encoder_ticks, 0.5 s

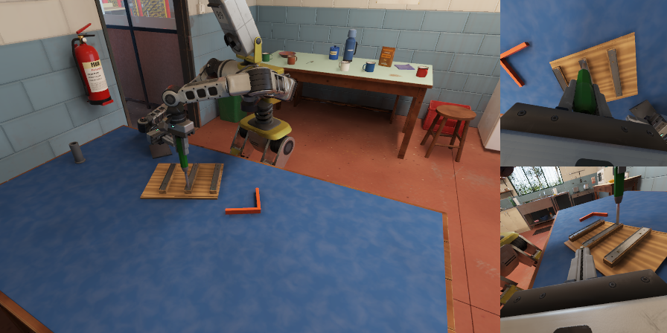R joints 30 45 -40 84 -48 77 -92, 409 -131 95, -17 97 -18, 99 17 0, 2. L joints 114 23 -116 80 -65 79 62, 510 120 203, 0 1 -100, 22 -98 -1, 28. Torso joints 358. Base. Camera 977 959 734, -59 -60 -55, -71 70 -1
2386,2562,1596,3005,1504,2927,1001,2,3346,2310,726,2956,1306,2948,2753,28,358,0,0,2048

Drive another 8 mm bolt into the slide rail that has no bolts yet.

2385,2563,1596,3005,1504,2927,1000,0,3352,2310,731,2953,1310,2958,2751,0,359,0,0,2048
